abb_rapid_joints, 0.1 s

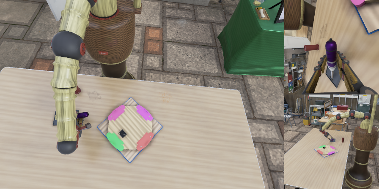R joints 3 84 12 41 -15 86 67, 597 -102 61, -68 -23 -70, 61 36 -71, 34. Torso joints 412. Base. Camera 858 241 959, -45 4 -89, -7 99 8
MoveAbsJ [3.0,84.3,12.5,40.9,-15.4,85.8,67.3], vmax, fine, tool0;
g_MoveTo 33.6;
Set_torso [411.9];
Set_base [0.0,0.0,0.0];

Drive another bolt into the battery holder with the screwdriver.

MoveAbsJ [3.6,85.0,12.1,40.2,-16.0,86.0,66.7], vmax, fine, tool0;
g_MoveTo 20.5;
